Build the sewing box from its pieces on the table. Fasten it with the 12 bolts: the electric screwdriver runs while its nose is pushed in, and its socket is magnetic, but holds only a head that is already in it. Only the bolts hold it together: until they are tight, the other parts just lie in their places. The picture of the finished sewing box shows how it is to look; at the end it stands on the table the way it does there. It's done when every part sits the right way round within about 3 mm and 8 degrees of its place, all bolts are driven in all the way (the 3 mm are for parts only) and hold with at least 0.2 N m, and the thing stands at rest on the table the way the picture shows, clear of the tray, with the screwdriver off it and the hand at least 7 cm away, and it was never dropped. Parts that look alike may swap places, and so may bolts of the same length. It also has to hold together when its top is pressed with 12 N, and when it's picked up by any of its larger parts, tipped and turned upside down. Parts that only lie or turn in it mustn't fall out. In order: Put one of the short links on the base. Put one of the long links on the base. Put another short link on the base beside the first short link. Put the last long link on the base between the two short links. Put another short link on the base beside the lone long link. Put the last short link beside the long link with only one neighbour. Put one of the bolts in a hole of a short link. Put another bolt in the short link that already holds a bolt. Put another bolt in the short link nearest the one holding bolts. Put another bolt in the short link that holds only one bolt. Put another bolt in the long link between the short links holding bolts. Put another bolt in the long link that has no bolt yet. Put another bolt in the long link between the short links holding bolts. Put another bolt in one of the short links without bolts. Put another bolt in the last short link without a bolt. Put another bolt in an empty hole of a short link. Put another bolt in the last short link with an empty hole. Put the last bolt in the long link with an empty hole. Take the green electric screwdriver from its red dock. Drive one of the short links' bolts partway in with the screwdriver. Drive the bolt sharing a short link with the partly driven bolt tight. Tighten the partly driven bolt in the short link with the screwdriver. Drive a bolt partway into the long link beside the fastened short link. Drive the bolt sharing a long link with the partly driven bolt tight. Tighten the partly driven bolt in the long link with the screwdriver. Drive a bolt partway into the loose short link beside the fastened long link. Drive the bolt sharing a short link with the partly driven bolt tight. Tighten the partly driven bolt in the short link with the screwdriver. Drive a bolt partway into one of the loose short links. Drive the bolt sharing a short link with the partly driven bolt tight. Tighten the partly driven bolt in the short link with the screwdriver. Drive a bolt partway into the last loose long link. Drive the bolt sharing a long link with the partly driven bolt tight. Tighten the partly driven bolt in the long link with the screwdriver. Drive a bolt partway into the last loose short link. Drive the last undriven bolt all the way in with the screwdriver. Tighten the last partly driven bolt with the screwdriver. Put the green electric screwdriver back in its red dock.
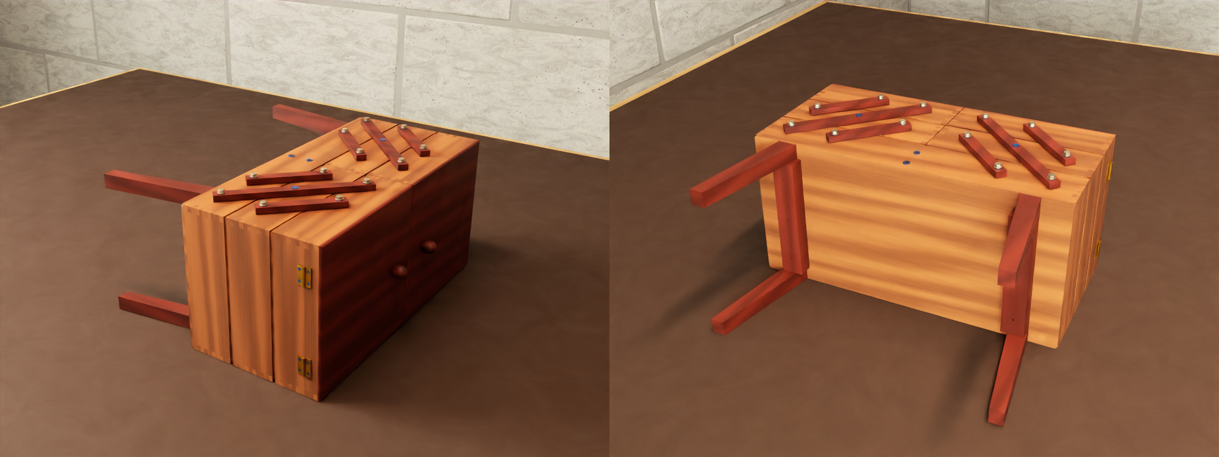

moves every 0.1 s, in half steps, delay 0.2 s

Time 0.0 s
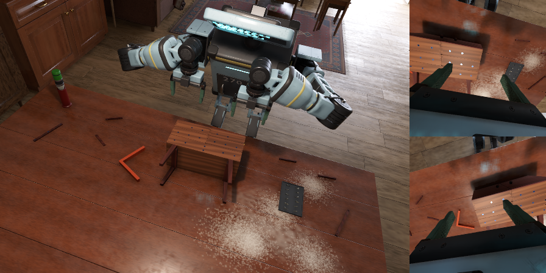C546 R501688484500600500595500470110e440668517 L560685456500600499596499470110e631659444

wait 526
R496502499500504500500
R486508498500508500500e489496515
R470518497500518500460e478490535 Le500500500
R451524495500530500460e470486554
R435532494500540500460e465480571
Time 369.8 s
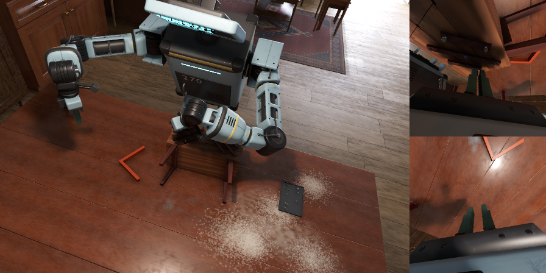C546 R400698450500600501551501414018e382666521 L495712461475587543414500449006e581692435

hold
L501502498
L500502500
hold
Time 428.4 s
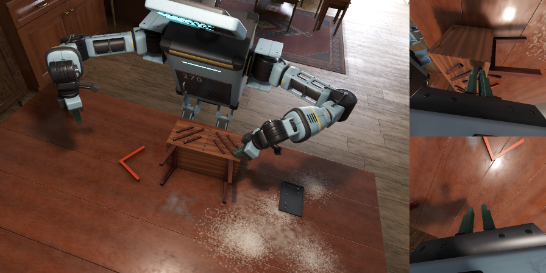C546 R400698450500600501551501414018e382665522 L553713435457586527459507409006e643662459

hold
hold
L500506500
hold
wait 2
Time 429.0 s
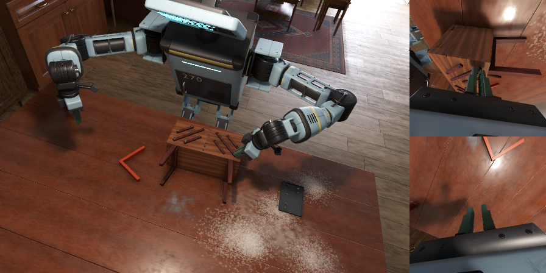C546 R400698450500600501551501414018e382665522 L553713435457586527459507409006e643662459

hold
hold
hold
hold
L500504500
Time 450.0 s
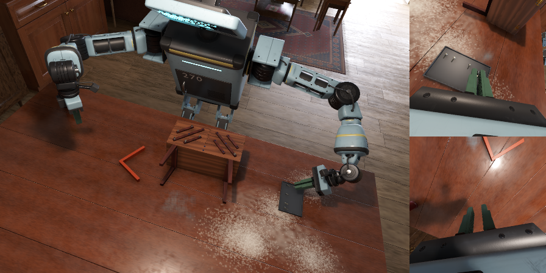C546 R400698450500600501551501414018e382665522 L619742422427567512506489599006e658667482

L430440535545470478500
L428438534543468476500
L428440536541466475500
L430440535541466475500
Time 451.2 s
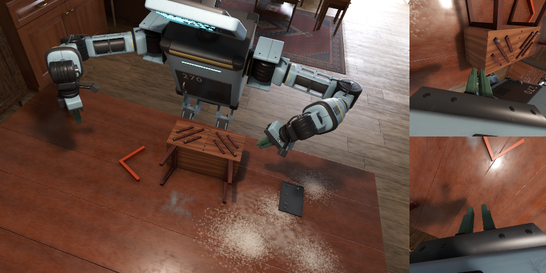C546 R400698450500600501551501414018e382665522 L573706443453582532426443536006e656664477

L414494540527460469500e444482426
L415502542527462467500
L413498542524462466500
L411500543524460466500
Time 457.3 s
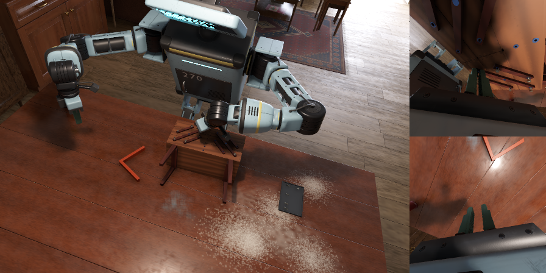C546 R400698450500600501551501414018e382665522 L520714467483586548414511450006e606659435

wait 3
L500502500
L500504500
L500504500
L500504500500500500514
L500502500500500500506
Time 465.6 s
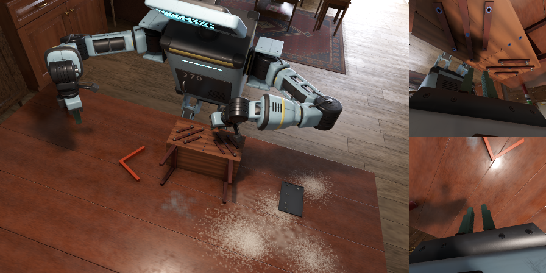C546 R400698450500600501551501414018e382665522 L534705461473585544405484473020e626660444

L591498464476540534500
L590498461475540534500
L589502459473540533500
L589508459473540533500
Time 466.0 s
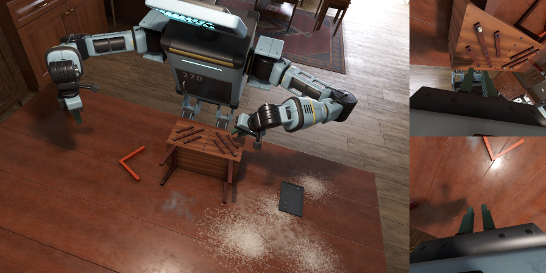C546 R400698450500600501551500414018e382665522 L554705453463584540410457507020e646663462

L588514461470540535500
L586528467466538533500
L581540469465538531500
L576548472466538529500
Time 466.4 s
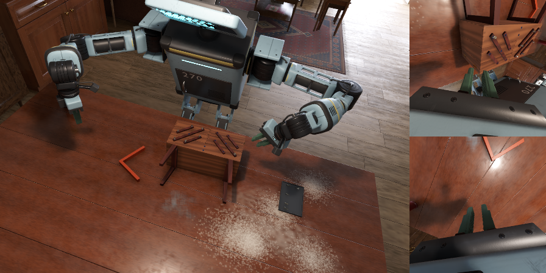C546 R400698450500600501551501414018e382665522 L574706445452580535431441542020e656663478

L572552472464536528500
L572556470461536530500
L574558471461536530500
L574558471460534527500
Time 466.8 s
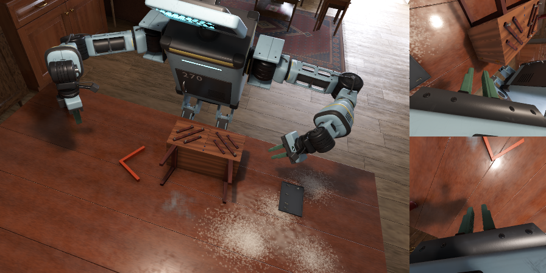C546 R400698450500600501551501414018e382665522 L591716438443577529461443572020e660662488

L575558469458534527500
L575558467457534524500
L573558469457532524500
L565556474460528521500
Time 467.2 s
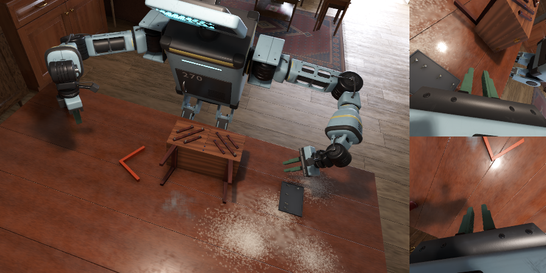C546 R400698450500600501551501414018e382665522 L607729432434571524493463592020e660662489

L555552480465522516500
L538544487475516511500
L524536491483510507500
L510526495491506503500
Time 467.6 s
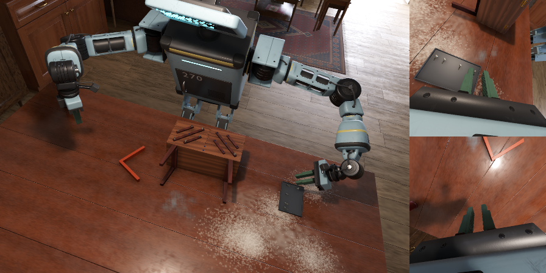C546 R400698450500600501551501414018e382665522 L622741426427566518517491598020e658666483

L503516499
hold
hold
hold
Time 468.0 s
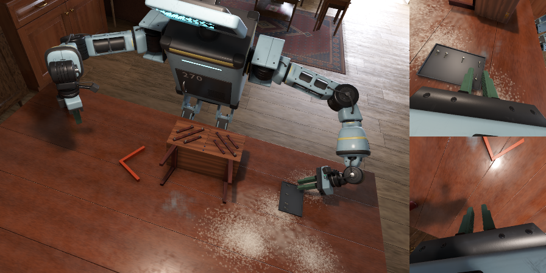C546 R400698450500600501551501414018e382665522 L625747425425564517522500597020e656669480

hold
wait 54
L500502500500500500490
L500506500500502500500
L502512501500504500500
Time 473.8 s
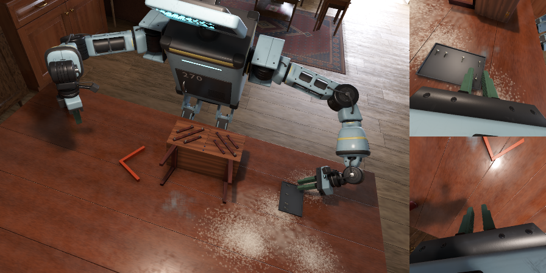C546 R400698450500600501551501414018e382665522 L625747425426565517522500598020e656669480

L502514501
L500514500
L501508498
L499502496
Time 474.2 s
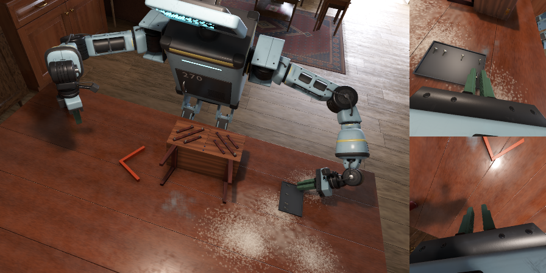C546 R400698450500600501551501414018e382665522 L625749425426565519524500597010e656671478

hold
L498502499
L500506500
L500510500
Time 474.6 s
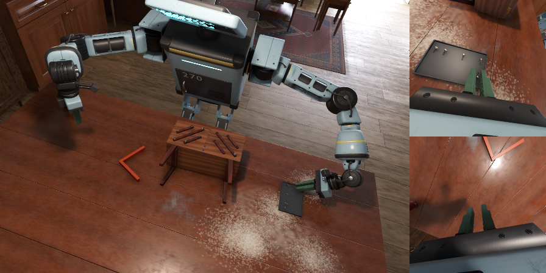C546 R400698450500600501551501414018e382665522 L625750425426565518524500597010e655671477

hold
hold
L500502500500500500490
hold
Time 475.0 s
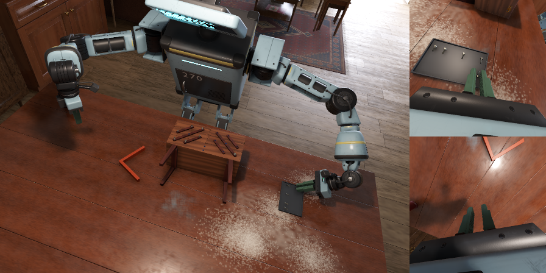C546 R400698450500600501551501414018e382665522 L625751425426565518524500597010e655672477

hold
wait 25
L499500502
L499496502
L498488499503500499500
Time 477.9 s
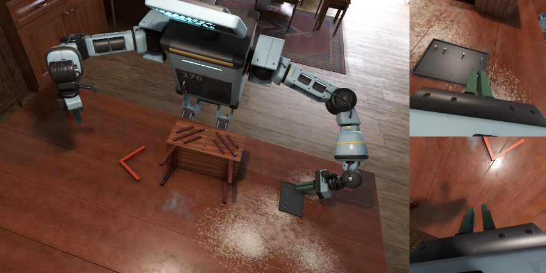C546 R400698450500600501551501414018e382665522 L625751425426564518524500597006e655672477

L492474499507496498500
L484464503514490494500
L475456507525480489500
L464452507534472486500
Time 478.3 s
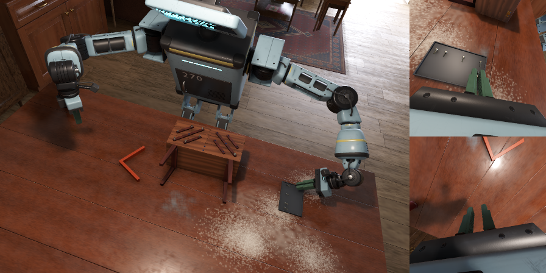C546 R400698450500600501551501414018e382665522 L624747425426565519522496598006e656671478

L453452508541466482500
L445452508547460479500
L441450508549456478500
L442450511549454478500
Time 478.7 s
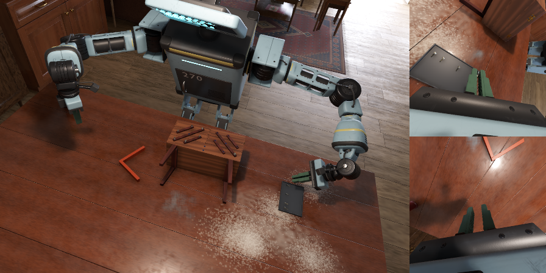C546 R400698450500600501551501414018e382665522 L615737427430569521497468595006e658666483

L442450511549454478500
L440452510547454477500
L438454510548454475500
L441454508546452475500
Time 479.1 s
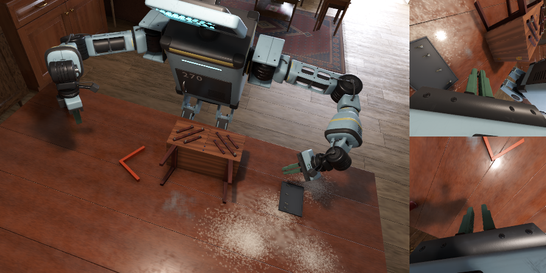C546 R400698450500600501551501414018e382665522 L602726429435573523460442571006e659663486

L443452509546452475500
L444450512544452474500
L443452509542450473500
L441454508542450473500
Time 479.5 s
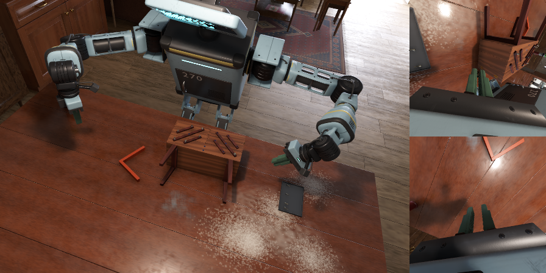C546 R400698450500600501551501414018e382665522 L589716431441576526429436529006e658663484

L441460508539450475500
L438468510538452474500
L434478510536452474500e475498454
L432486510536450474500
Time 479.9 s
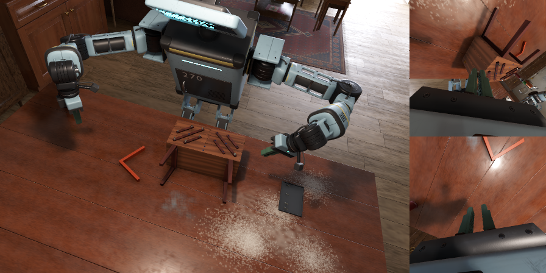C546 R400698450500600501551501414018e382665522 L576707433447580528415450482006e656664477

L429494511536448472500
L429500513536448472500
L427500512532448470500e455496444
L427502512531448470500
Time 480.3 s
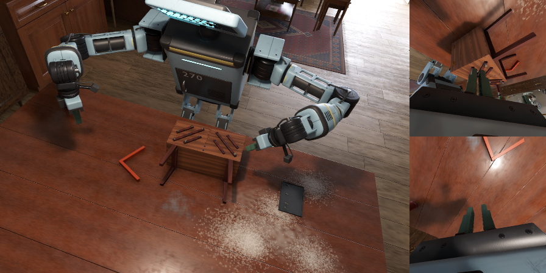C546 R400698450500600501551501414018e382664522 L561704435453582531422478441006e649664467

L434508510527452473500
L446514510524460478500
L462520507517470485500
L478522503511480491500
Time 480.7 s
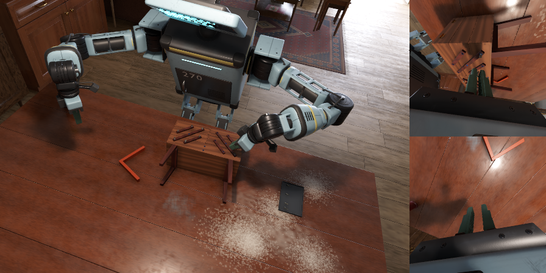C546 R400698450500600501551501414018e382664522 L546705437459585533448507415006e639664455

L491520501
L498514499501498498500
hold
L500502500
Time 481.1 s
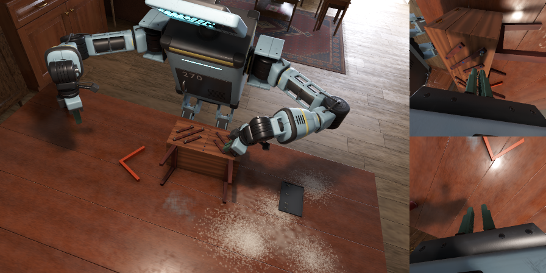C546 R400698450500600501551501414018e382664522 L542710438460585534459516410006e635665451

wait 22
L498506499497500501500
L497510497495500503500
L499510497
L500508500
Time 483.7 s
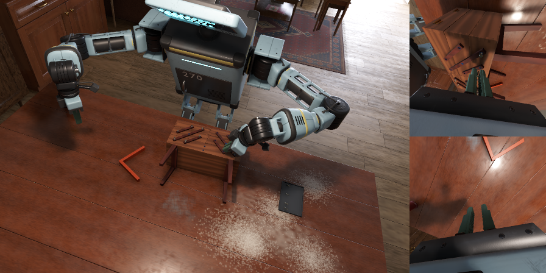C546 R400698450500600501551501414018e382664522 L542711438460586533459515410006e634665451

L500508500
L500506500
L500504500
L499504502
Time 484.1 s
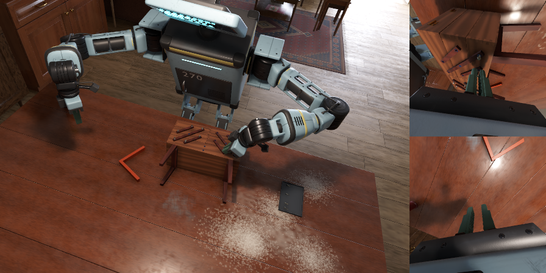C546 R400698450500600501551501414018e382664522 L542713438459586532459514410006e635666451

hold
L502502501
hold
L503500499
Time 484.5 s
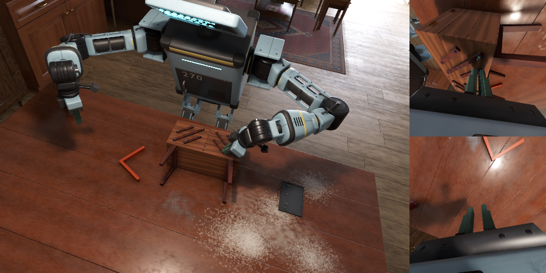C546 R400698450500600501551501414018e382664522 L541713438459586532459514410006e635666451

L501500498
L499500497
hold
L500500500
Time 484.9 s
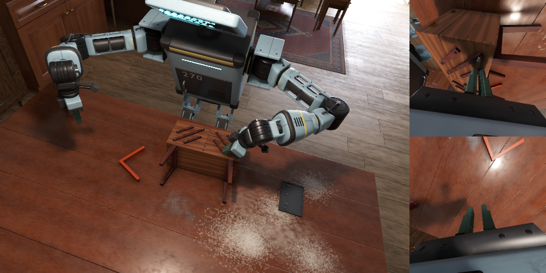C546 R400698450500600501551501414018e382664522 L542713438459586532459514410006e635666451

hold
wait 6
L499502502
L499504502
hold
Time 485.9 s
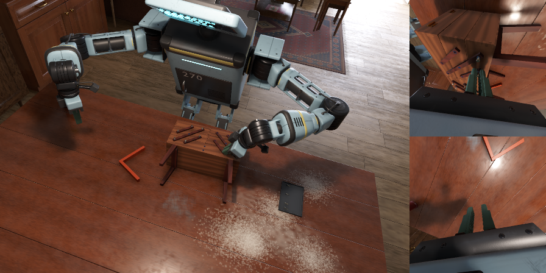C546 R400698450500600501551501414018e382664522 L542713438459586532459514410006e635666451

L500502500
L500502500500500500514
L500502500500500500506
hold
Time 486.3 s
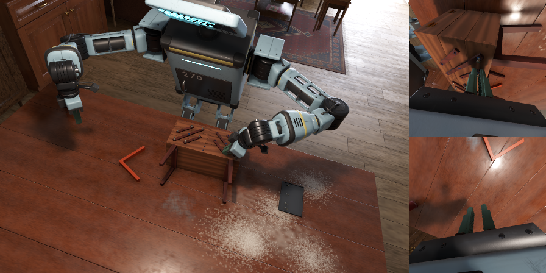C546 R400698450500600501551501414018e382664522 L542714438459586532459514410006e635667451

hold
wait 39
L500496500
L500490500
L503478499499500497500
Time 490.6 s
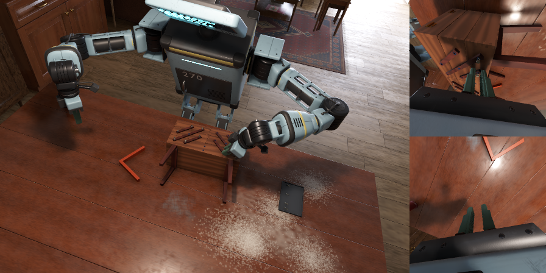C546 R400698450500600501551501414018e382664522 L542714438459586532459514410012e635667451

L508470496495500494508
L524468491493500487500
L544468480490500478500
L564478470486500470500e507470504
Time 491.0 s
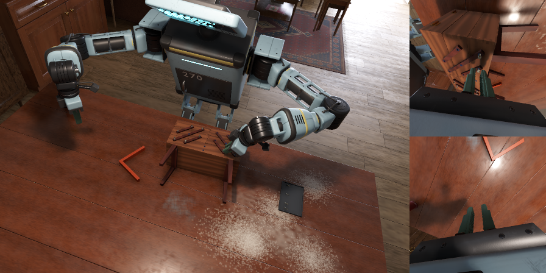C546 R400698450500600501551501414018e382664522 L542710437461587530459513410016e635665451

L582492461484502465500
L594500456482502463500
L596504455481502460500
L596516457481502460500
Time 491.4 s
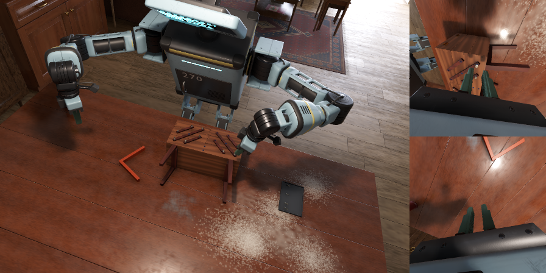C546 R400698450500600501551501414018e382665522 L556706431480595522462512409020e636660452

L589528457481502460500
L584544460479502460500e506502506
L579558462479502460500
L576568465479502460500
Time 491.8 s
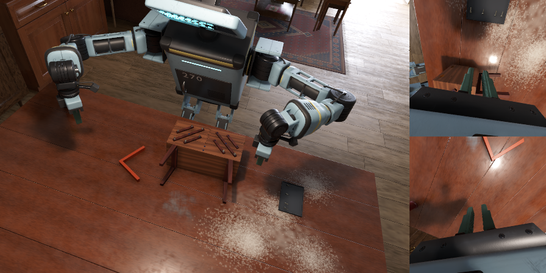C546 R400698450500600501551501414018e382665522 L576708422508599508464510407020e639659455

L574576467479502460500
L571578468477502461500
L569578467477502461500
L564576470480502464500e487524489
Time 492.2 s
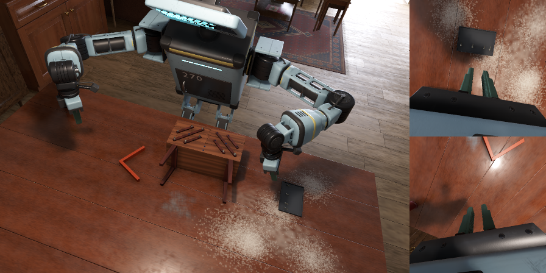C546 R400698450500600501551501414018e382665522 L593722414537593493465507406020e640662455

L557574474481502467500
L541564482485504474500
L527554488490504484500
L513536492494502492500
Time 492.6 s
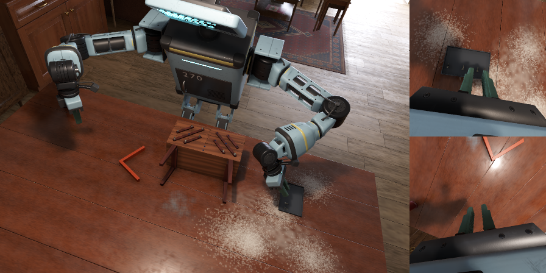C546 R400698450500600500551500414018e382664522 L607738408560578479466502406020e637668453

L505524497
L500512500
hold
hold
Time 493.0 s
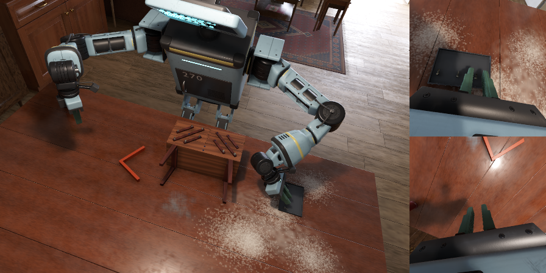C546 R400698450500600501551501414018e382664522 L611746406565571475464500407020e635672452

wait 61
L500502500500500500492
L499508502
L499514502
L500518500
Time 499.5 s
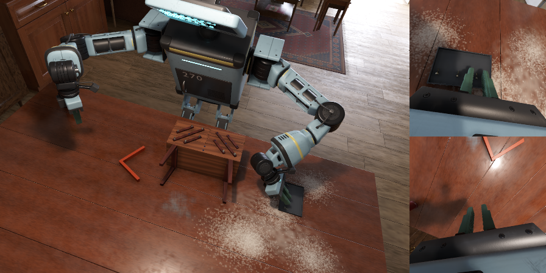C546 R400698450500600501551501414018e382664522 L611747406565572475464500407013e635672452

L500520500
L500516500
L499508497
hold
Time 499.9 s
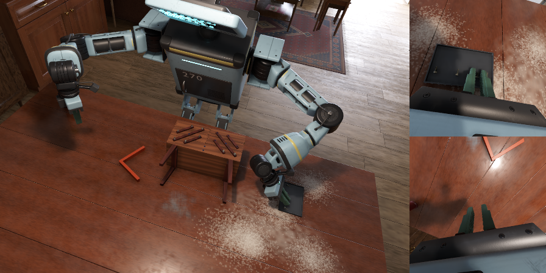C546 R400698450500600501551501414018e382664522 L611750406565572475464500407012e634674451

L500502500
L500502500500500500488
hold
L500502500
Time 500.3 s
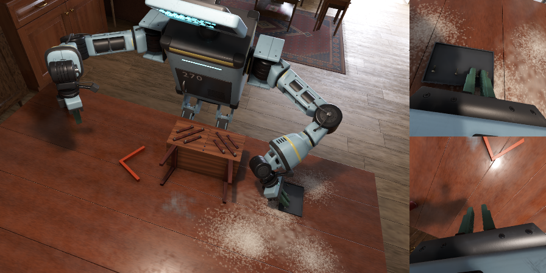C546 R400698450500600501551501414018e382664522 L610751406565571475464500407012e634674451

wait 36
L502498501
L502490501
L495476503503500505500
L487460508505500510500
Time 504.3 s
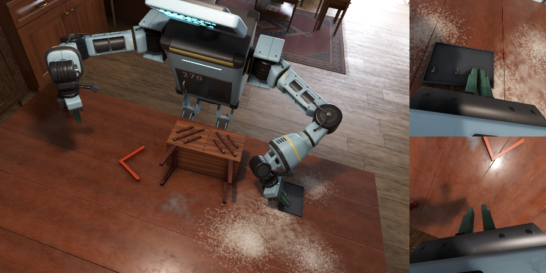C546 R400698450500600501551501414018e382664522 L610751406565571475464500407006e634674451

L476446517509500519500e523468514
L462436528514498528500
L451428537520498538500
L441424542523500545500
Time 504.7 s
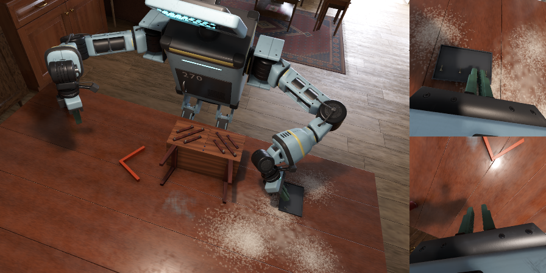C546 R400698450500600501551501414018e382665522 L608743408559577477464500407006e637670453

L439426548525500548500
L438426550525500548500
L436424549524500550500
L433424546524500550500e516478522
